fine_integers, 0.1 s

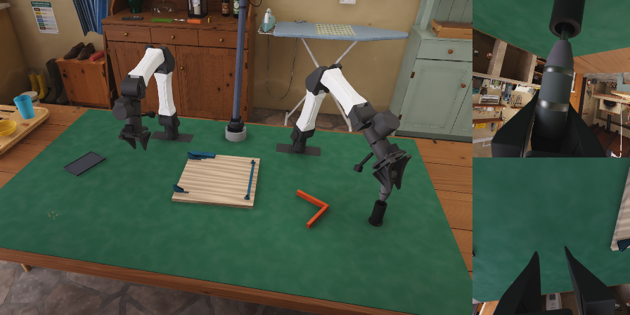R 340 -325 122, 26 0 -97, 0 100 0, 40. L 484 602 174, 70 49 -51, -58 82 0, 35. Camera 1441 267 916, -80 -15 -58, -18 98 0
34037,-32525,12229,-76,28826,-59,4017,48446,60157,17406,-6432,20317,3646,3477

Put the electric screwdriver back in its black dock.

34032,-32518,12215,-78,28830,-57,4018,48439,60143,15986,-6422,20286,3654,2477
